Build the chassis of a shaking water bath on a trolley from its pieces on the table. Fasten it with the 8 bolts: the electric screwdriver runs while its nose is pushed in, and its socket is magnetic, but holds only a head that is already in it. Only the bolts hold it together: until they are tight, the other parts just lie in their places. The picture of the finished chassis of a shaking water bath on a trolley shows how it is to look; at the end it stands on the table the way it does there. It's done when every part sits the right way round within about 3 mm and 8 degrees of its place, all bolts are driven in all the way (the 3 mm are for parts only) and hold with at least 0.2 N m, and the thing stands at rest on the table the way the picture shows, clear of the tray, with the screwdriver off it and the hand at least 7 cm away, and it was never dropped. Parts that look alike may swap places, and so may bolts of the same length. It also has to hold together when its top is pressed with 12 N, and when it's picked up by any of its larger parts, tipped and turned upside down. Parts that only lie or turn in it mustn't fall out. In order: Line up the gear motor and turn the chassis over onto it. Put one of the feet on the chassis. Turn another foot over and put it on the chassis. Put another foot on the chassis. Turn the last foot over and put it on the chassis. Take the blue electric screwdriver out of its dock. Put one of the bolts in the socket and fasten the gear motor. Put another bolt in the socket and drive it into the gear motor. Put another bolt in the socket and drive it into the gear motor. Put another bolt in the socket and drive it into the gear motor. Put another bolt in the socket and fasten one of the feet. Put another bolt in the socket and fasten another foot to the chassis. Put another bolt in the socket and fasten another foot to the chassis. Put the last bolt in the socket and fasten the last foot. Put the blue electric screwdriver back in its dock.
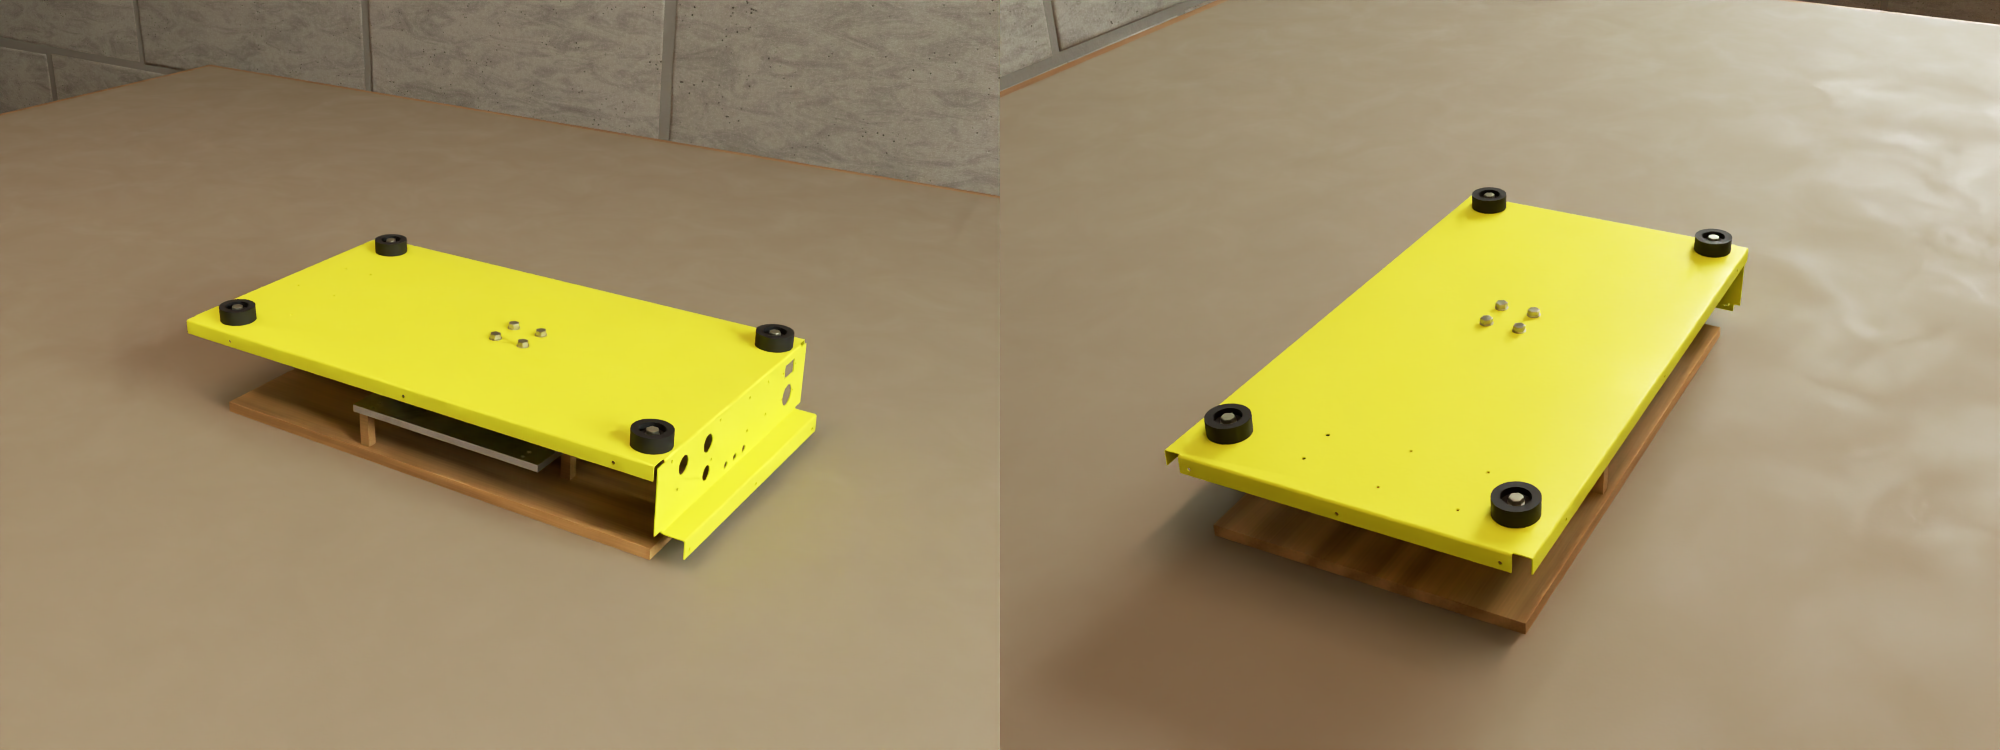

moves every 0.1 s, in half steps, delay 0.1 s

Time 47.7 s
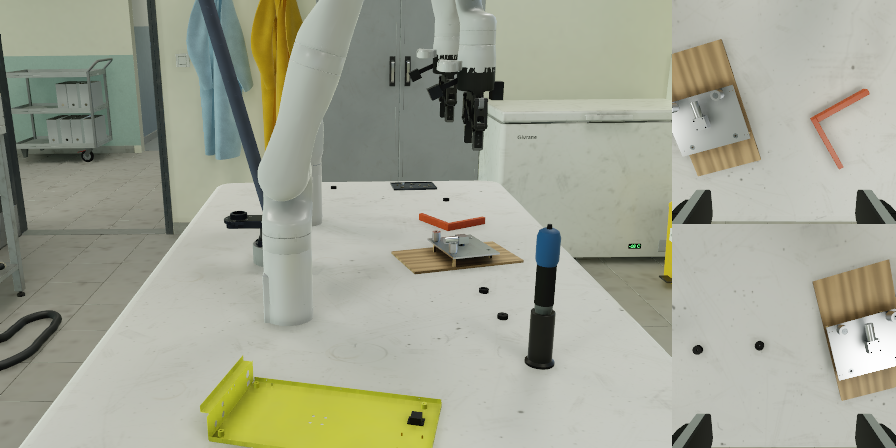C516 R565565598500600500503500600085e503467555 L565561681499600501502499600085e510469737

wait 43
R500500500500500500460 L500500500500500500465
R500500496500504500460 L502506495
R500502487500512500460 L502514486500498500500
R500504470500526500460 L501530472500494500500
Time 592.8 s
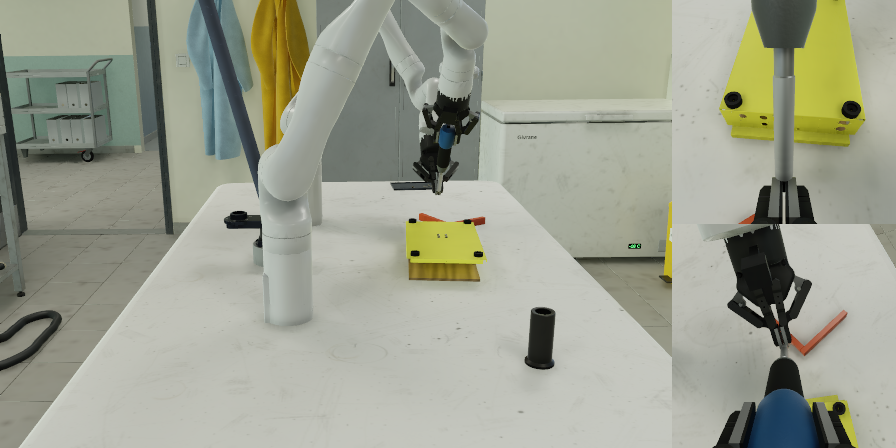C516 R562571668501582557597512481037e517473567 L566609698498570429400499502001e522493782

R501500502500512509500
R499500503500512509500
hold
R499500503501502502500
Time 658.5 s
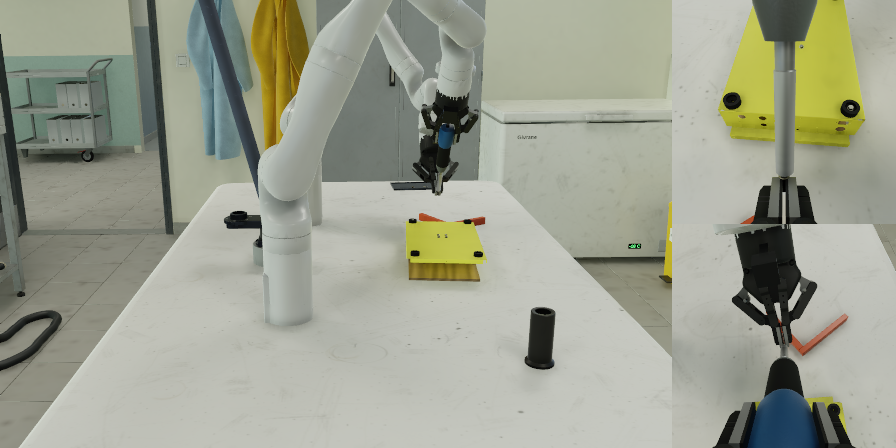C516 R562571667501582557598510483037e515472567 L565610697498570428400500503002e520498788

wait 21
R500498500501502502500
R501500502500512509500
R501500502501526520500
R501502502501534524500
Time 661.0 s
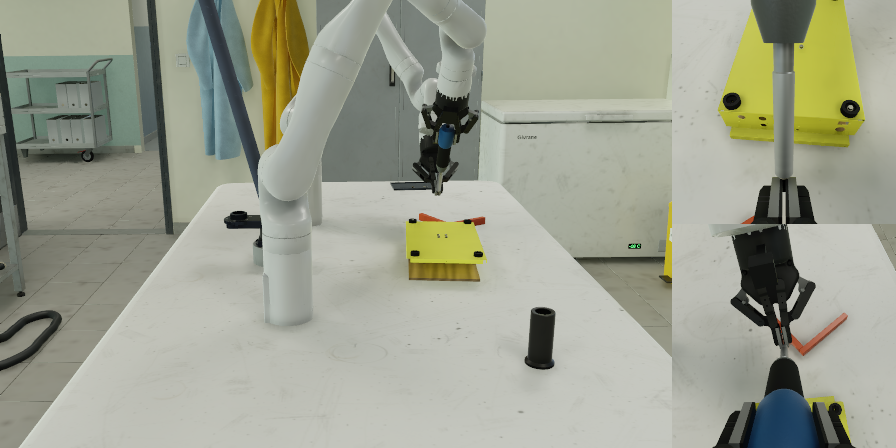C516 R562571668501583556596515476037e515472568 L565610698498570428400500502002e520498788

R500502500501536524500
R499500503501534524500
R499500503501534524500 L499498498
R501502502501536524500
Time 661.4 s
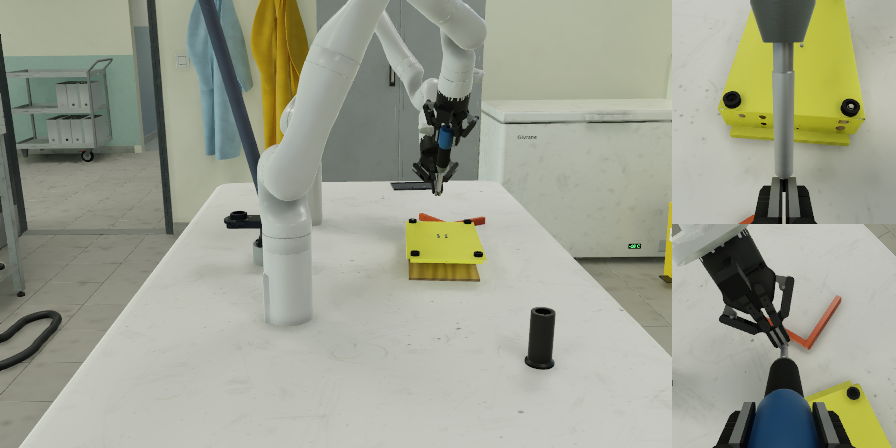C516 R563571668501582557582532453037e514472569 L565610698498570429400500502002e520498788

R499502503501536524500
R500502500501536524500
R500502500501536524500
R498502501500536525500
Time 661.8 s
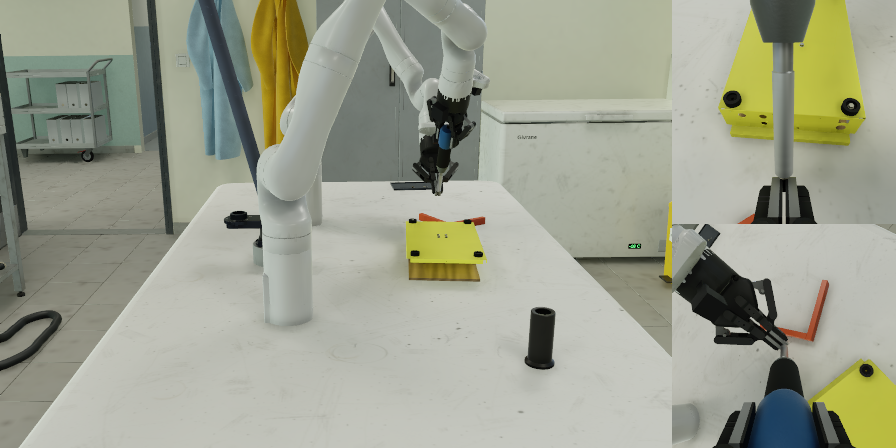C516 R563571668501582557559546433037e512471571 L565610698498570429400500502002e520498788

R498502501500534525500
R498502501501534524500
R498502501501534524500
hold
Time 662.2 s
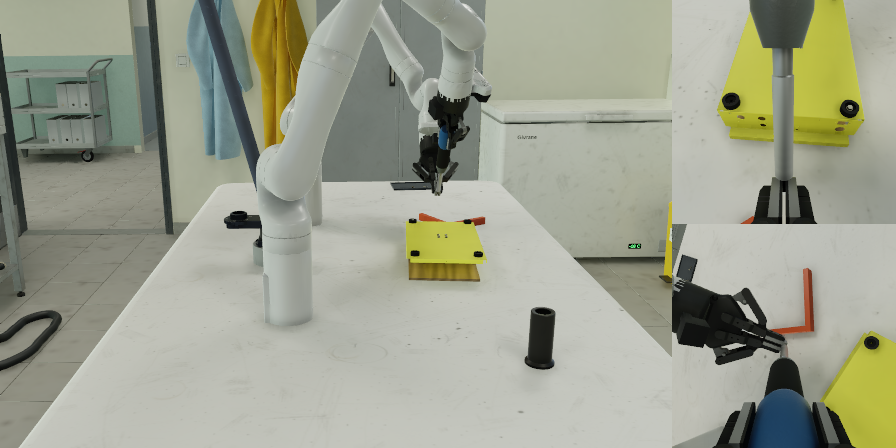C516 R563571668501582558530555422037e511471573 L565610698498570428400500503002e521498788

R501498502500498500500
R501500502501488493500
R501502502500488491500
R501502502502492495500
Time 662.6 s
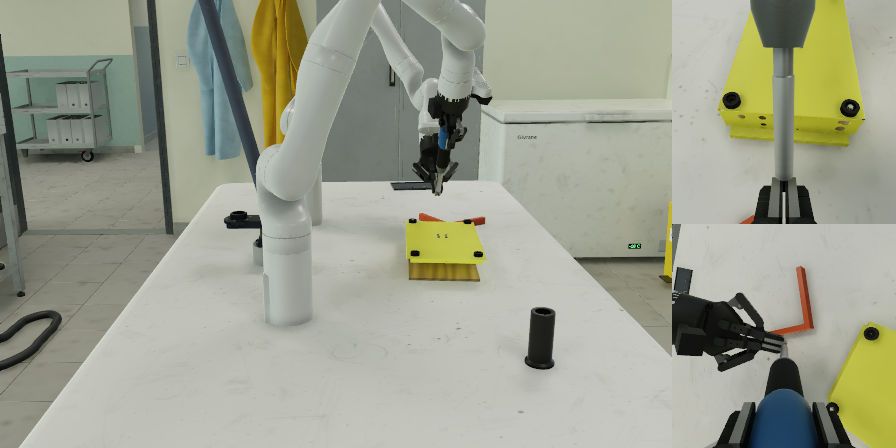C516 R563571668500582557530554422037e511471573 L565610698498570428400500502002e520498788

R500502500501496497500
hold
hold
hold
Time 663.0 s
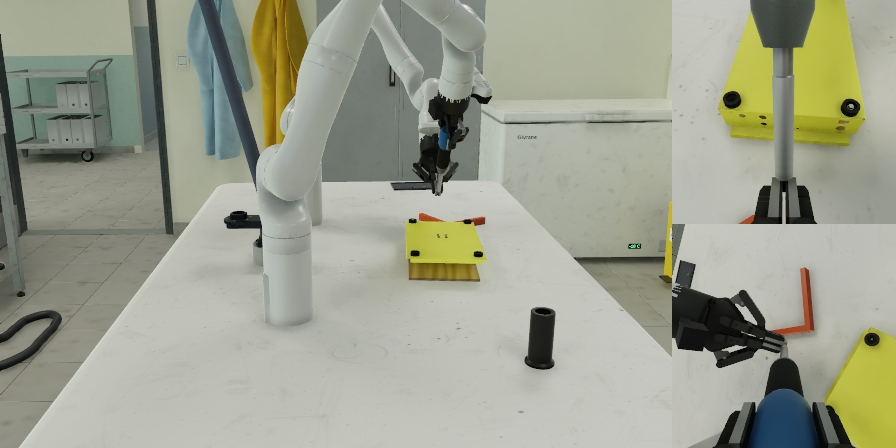C516 R563571668500582557533554422037e511471573 L565610698498570429400500502002e521498788

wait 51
L499500498498500501514
L499500498498500501507
hold
L500498500500500500500
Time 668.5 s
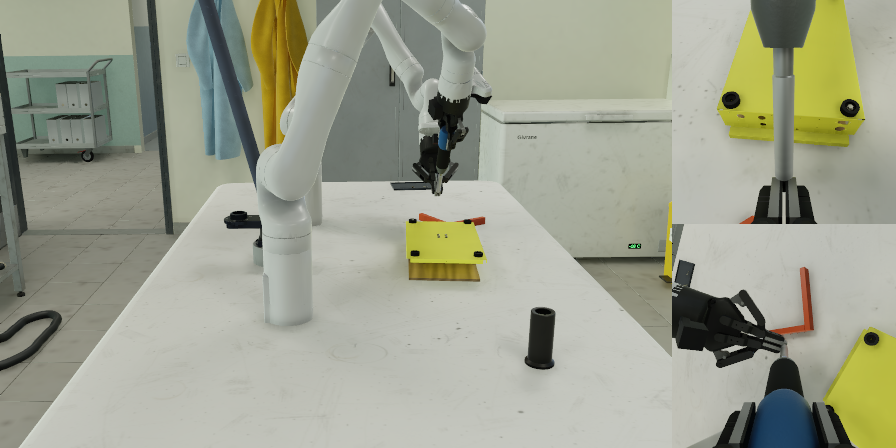C516 R563572668500582557533554422037e511471573 L565610697498570428400499502013e521498788

L502500504
R501492497501504502500 L501496506
R502488495500508504500 L499492512
R503484494497510508500 L500484522501496502500
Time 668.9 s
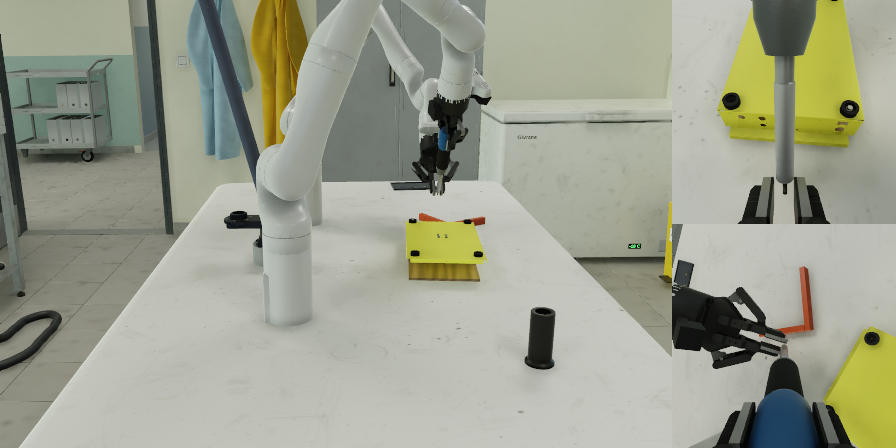C516 R563571668501582557531554422037e511471573 L565609698498570428400499502013e520497788

R506480495493510508500 L503480532502492508500e477474487
R514480497485508506500 L506486542504484516500
R521482501477506503500 L505496549507474526500
R529484503468504503500 L506504558510464533500
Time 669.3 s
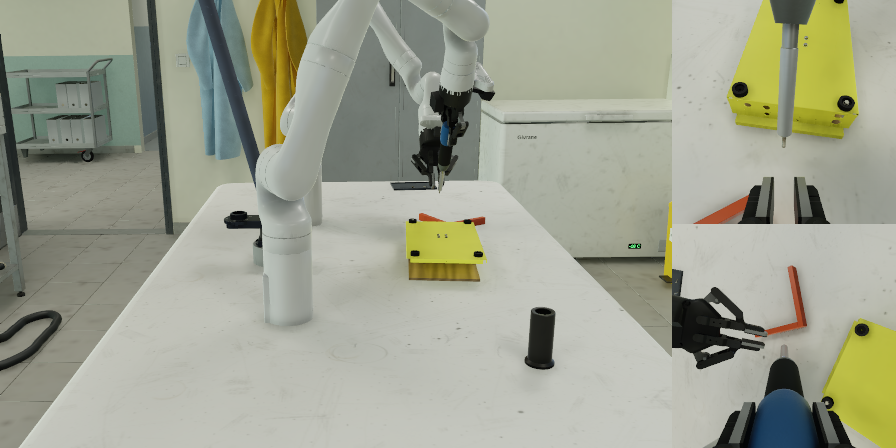C516 R565568667500587549523548415037e511472578 L566606706499571430401491493013e515492784

R530484505464502501500 L506506563512458536500
R531484507465500498500 L504508563511456539500
R531486508468500499500 L503508562511456537500
R533490507470500500500 L506506555510458533500
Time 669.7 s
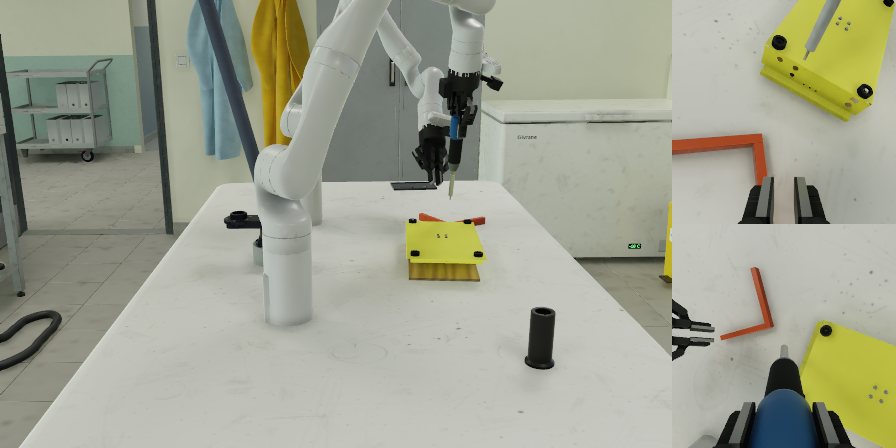C516 R572565668499597525521525406037e517479593 L567608720499577436414467461013e514486778

R531492507470500500500 L505506549511460530500
R526494507475500500500 L506508551511460530500
R519496506479500499500 L507512553512456532500
R513502502486500498500 L508512559512452532500
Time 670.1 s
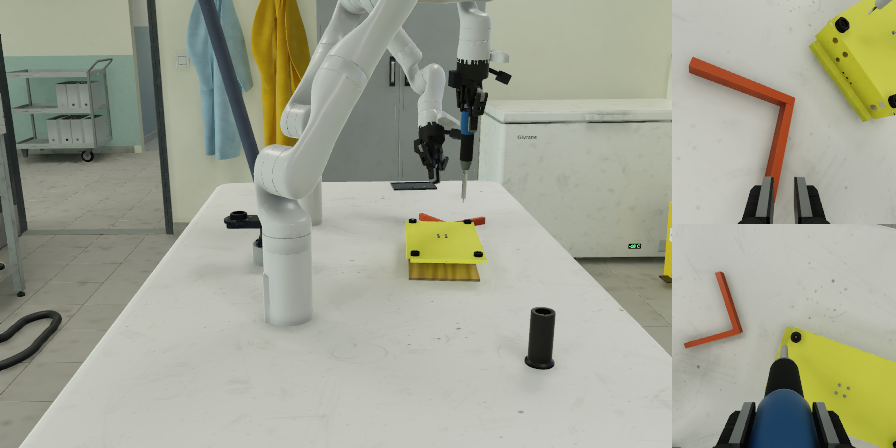C516 R578563669499600505521505402037e525492608 L568610732500581442441453434013e516484772

R504504503493500499500 L506510558512450532500
R503504501 L506510560514450531500
L506512555513450529500
R500502500 L507512557512448528500
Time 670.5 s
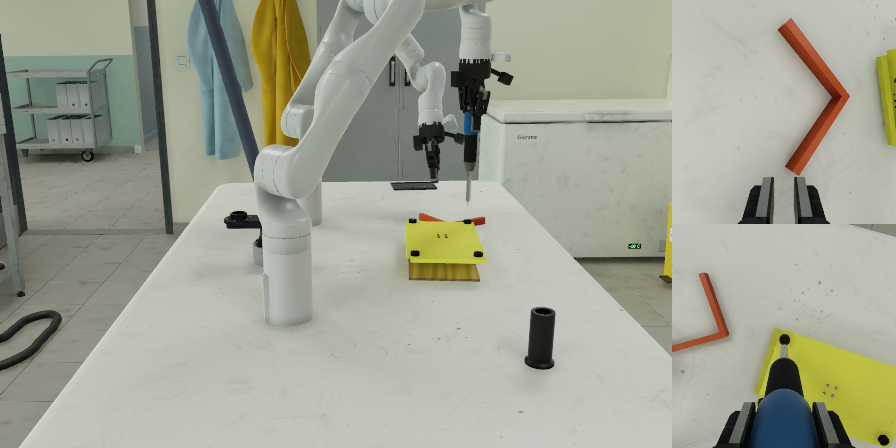C516 R579564669499600500521500402037e526494611 L569612745501586450482451415013e519483768

L507510557512448528500
L506508558512448528500
L503510557511446526500
L505512561513444525500e527504474
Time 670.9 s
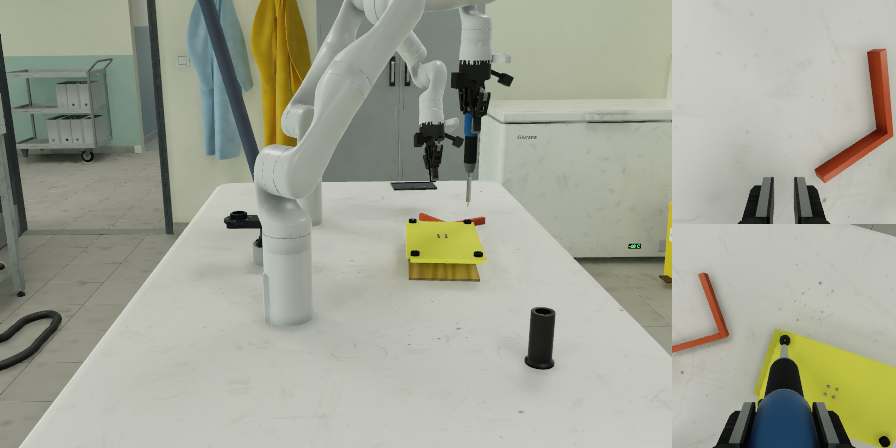C516 R579565669499600500521500402037e526494611 L569614758501591458527459413013e523484765

L507514564515442524503e546508458
L507512566514440522503e547510460
L507510564513442520496
L507508562513444520500
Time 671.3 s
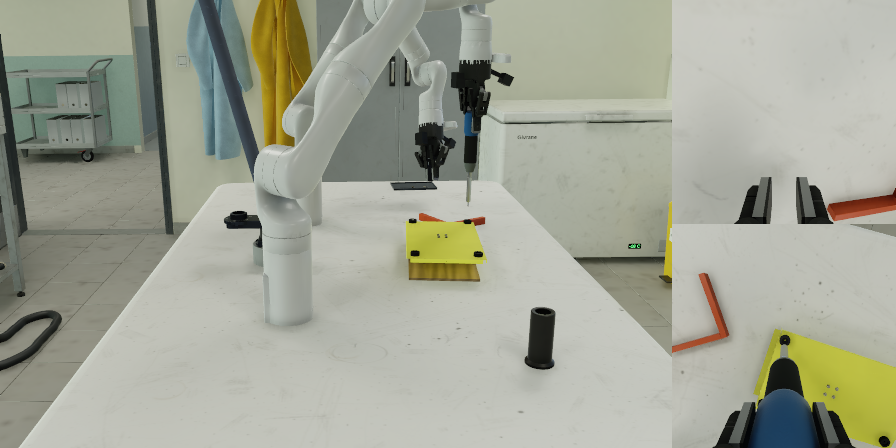C516 R579564669499600500521500402037e526494611 L570617772502594467568475431016e531486758

L506510563512444519500
L504512563513444516500
L505512565513444516500
L506512563512442514500
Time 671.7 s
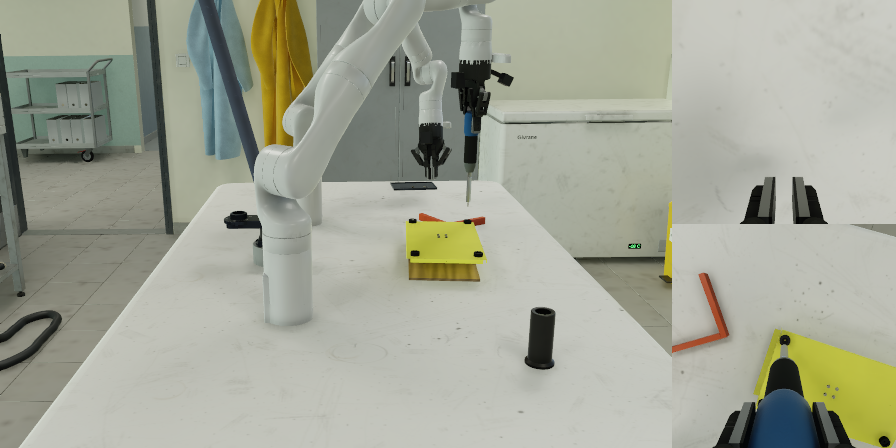C516 R579564669499600500521500402037e526494611 L570618785501597476593490465011e537490757

L504510563513442511500
L506510563513442511500
L507514557512442510500
L504514559512442510500
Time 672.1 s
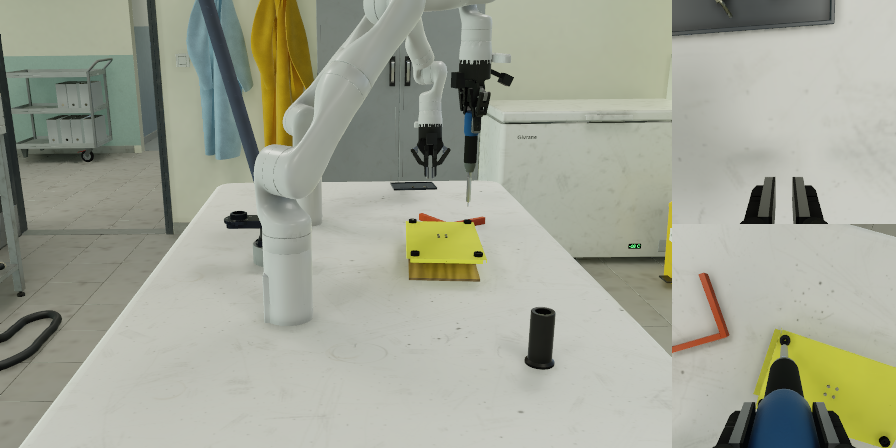C516 R579564669499600500521500402037e526494611 L572621798501599485600501508011e543495757

L499512559513442507500
L501510558512442505500
L504506559512442505500
L506508558512444505500
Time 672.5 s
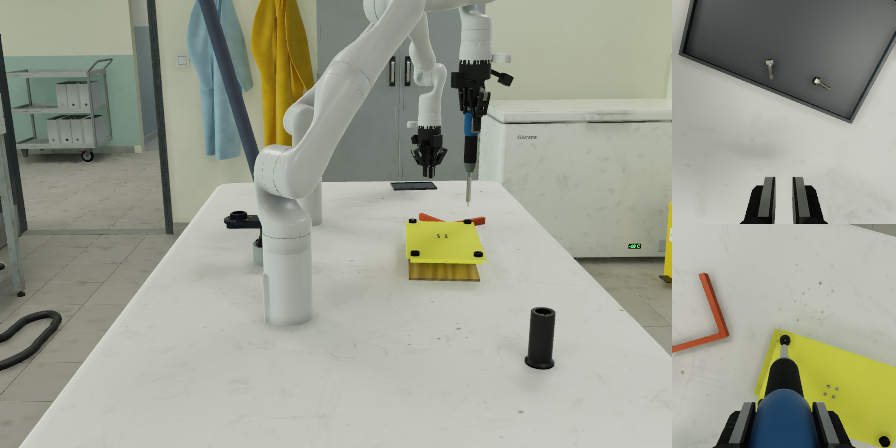C516 R579564669499600500521500402037e526494611 L572623810500600494586503551011e548500757

L509512552510450502500
L505520540507460501500
L502524530507474501500
L503526514504486500500
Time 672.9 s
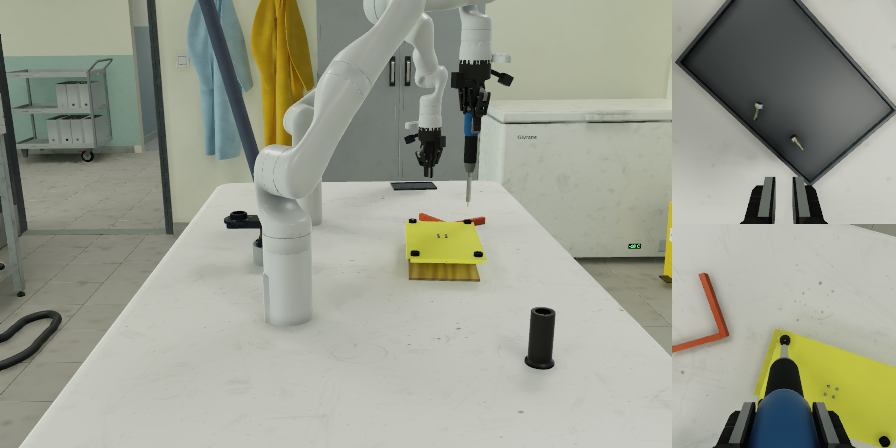C516 R579564669499600500521500402037e526494611 L574626819499600500564500577011e553506759

L503524505
L501516502
L498512501
hold
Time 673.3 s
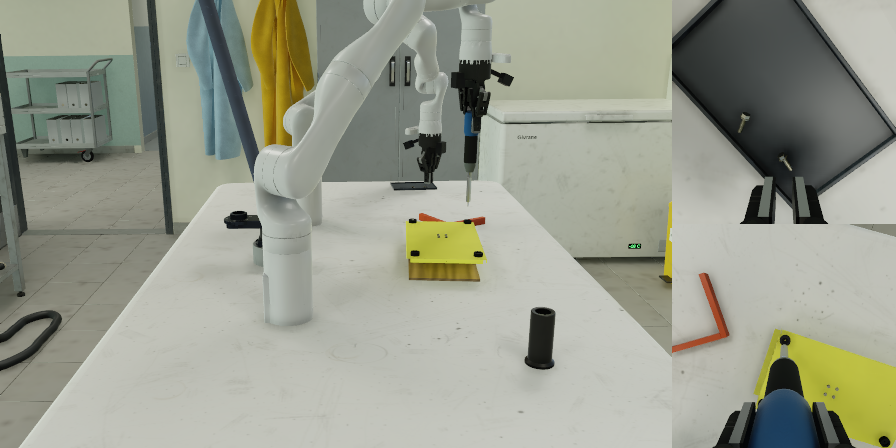C516 R579564669499600500521500402037e526494611 L574631821499600501561499579011e554509760

hold
hold
hold
hold
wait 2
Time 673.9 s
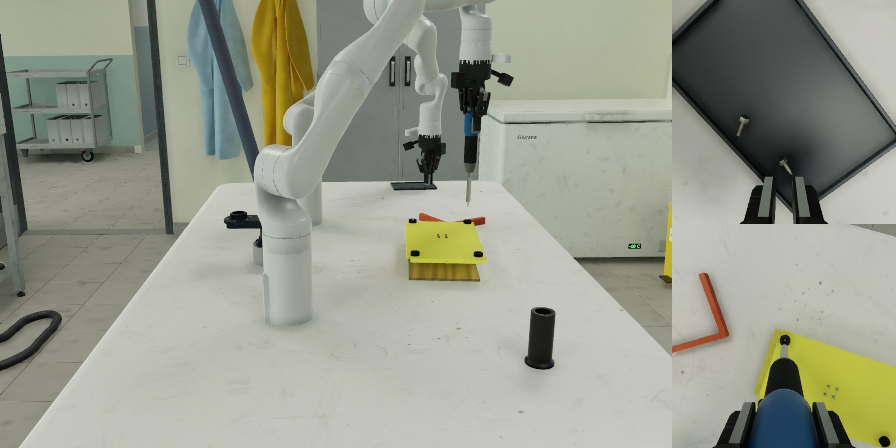C516 R579564669499600500521500402037e526494611 L574631821499600502561499579011e554509760

hold
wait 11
R500508500
R499524498
R499534498
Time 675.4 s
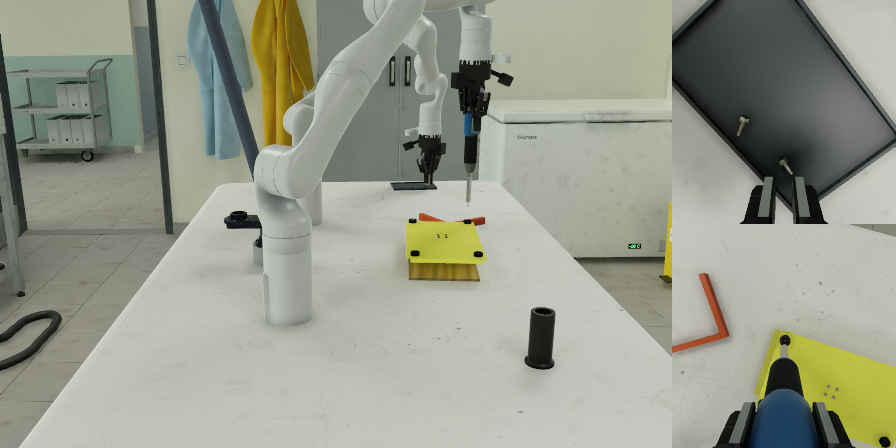C516 R579566669499600500521500402037e525494610 L574631821499600501561499579011e554509760

R499532498
R500522500
R499514503
R499506503
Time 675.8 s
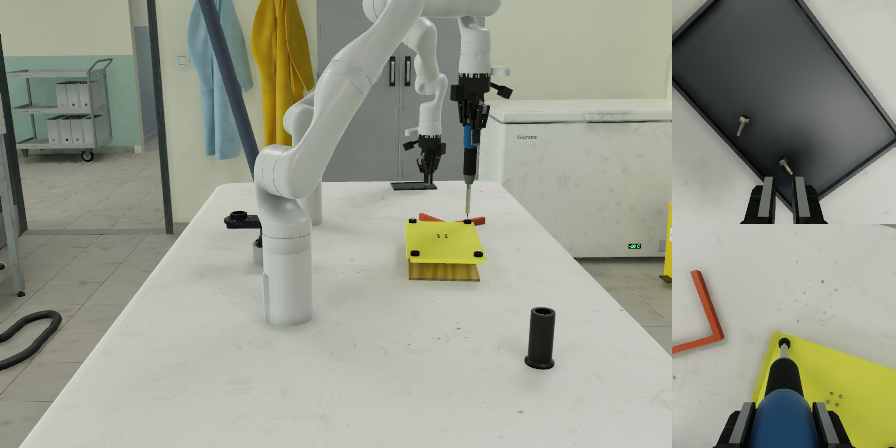C516 R579573669499600500521500402037e525493610 L574631821499600501561499579011e554509760

hold
R499500498
hold
hold
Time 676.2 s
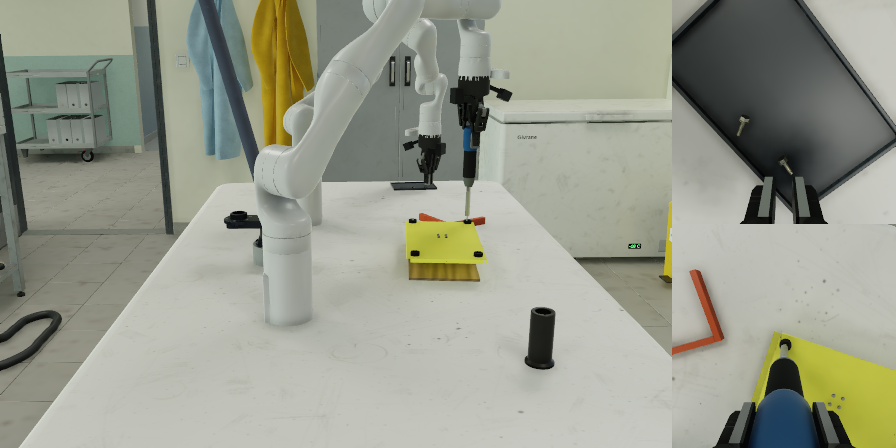C516 R578574669499600500521500402037e525493610 L574631821499600501561499579011e554509760

R500498500
R499502498
R499504498
hold
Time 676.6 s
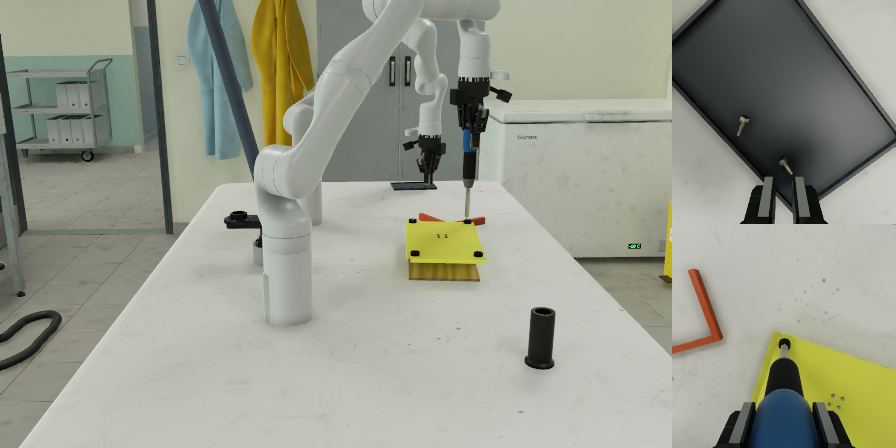C516 R578574669499600500521501402037e525493610 L574631821499600501561499579011e554509760

R500502500498500501500
hold
hold
hold
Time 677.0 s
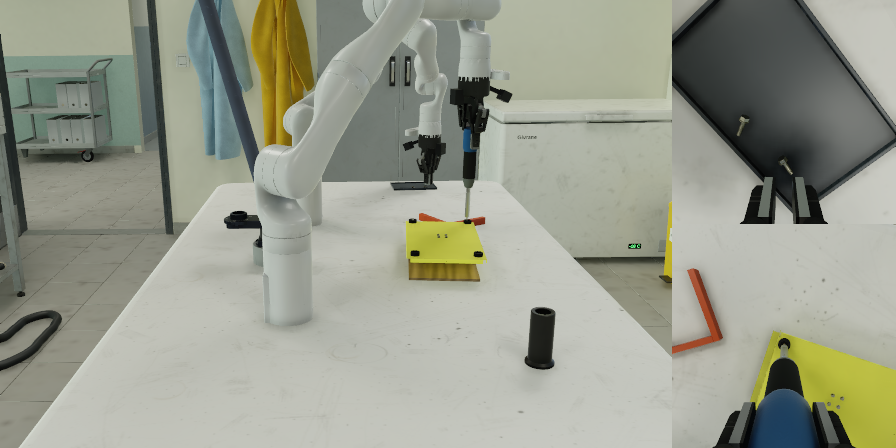C516 R578574669499600500521500402037e525493610 L574631821499600501561499579011e554509760

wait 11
R500500500
R497496499
R497494499
R503494501
R508494503
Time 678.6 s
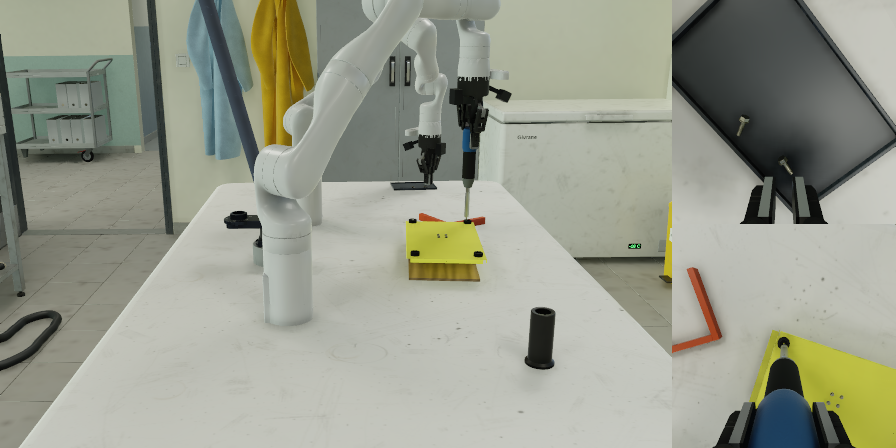C516 R578574669499600500521500402037e525493610 L574631821499600501561499579011e554509760

hold
R503496501
hold
hold
R500500500
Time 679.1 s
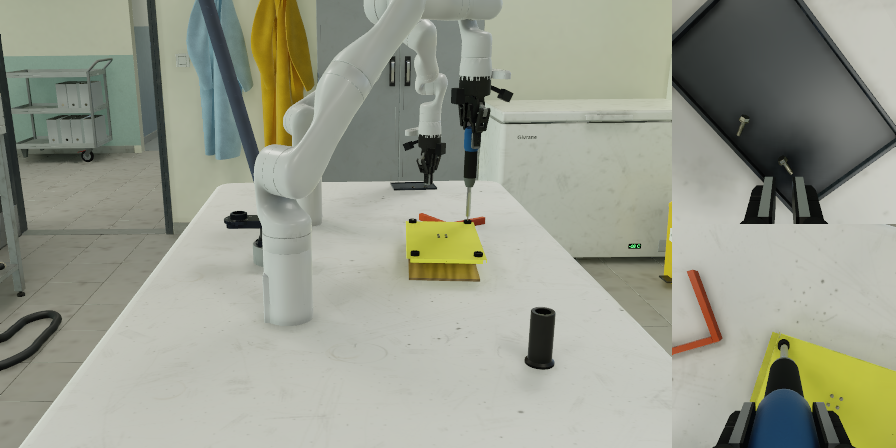C516 R579574669499600500521500402037e526494611 L574631821499600502561499579011e554509760

R500502500
R500502500
R500502500
hold
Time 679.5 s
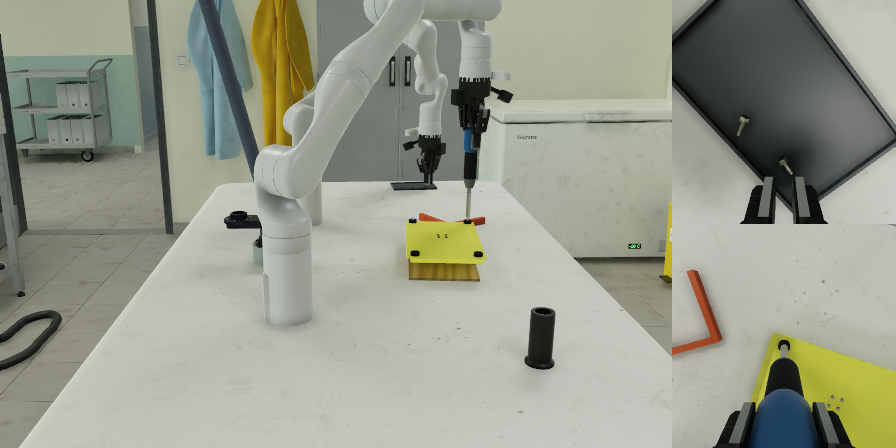C516 R579575669499600500521500402037e526494610 L574631821499600501561499579011e554509760

hold
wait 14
R497498499
hold
R497498499
